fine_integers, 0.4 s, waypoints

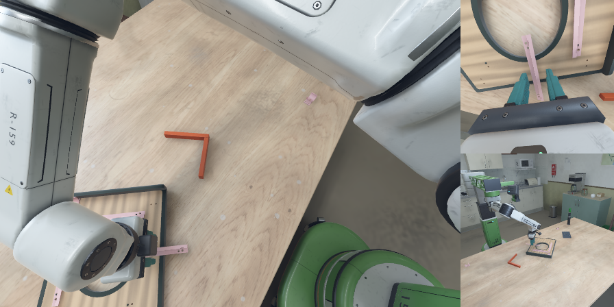R 631 226 48, 0 -1 -100, 62 -78 0, 36. Base. Head -57 63. Camera 476 142 528, 24 -38 -89, -84 -54 0
63054,22562,4797,29611,10334,-100,3632,0,0,0,-9999,11043

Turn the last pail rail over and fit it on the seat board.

62747,22466,3615,29620,10344,-74,3182,0,1,0,-9994,11041
